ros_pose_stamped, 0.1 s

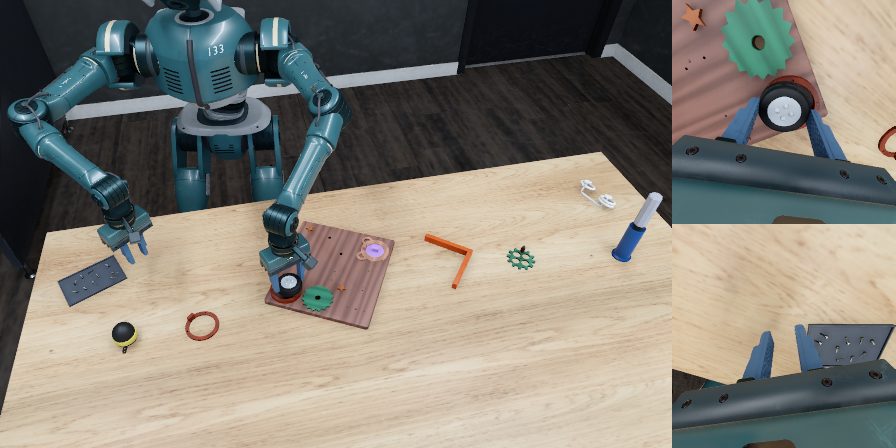R 526 -134 79, 0 0 -100, 76 -65 0, 28. L 594 243 50, 0 0 -100, 54 -84 0, 59. Base. Camera 1377 351 1044, -70 1 -72, 2 100 -1
right_pose: {position: {x: 0.5263, y: -0.1342, z: 0.0795}, orientation: {x: -0.909, y: -0.417, z: 0.002, w: 0.000}}
right_gripper: {position: 0.0278}
left_pose: {position: {x: 0.5936, y: 0.2432, z: 0.0496}, orientation: {x: -0.960, y: -0.281, z: -0.001, w: 0.001}}
left_gripper: {position: 0.0593}
base: {forward: 0.0000, left: 0.0000, turn_left: 0.000}

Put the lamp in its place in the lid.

right_pose: {position: {x: 0.5262, y: -0.1342, z: 0.0796}, orientation: {x: -0.909, y: -0.416, z: 0.002, w: 0.000}}
left_pose: {position: {x: 0.5945, y: 0.2381, z: 0.0486}, orientation: {x: -0.948, y: -0.318, z: -0.001, w: 0.001}}
left_gripper: {position: 0.0494}
base: {forward: -0.0001, left: 0.0003, turn_left: 0.000}
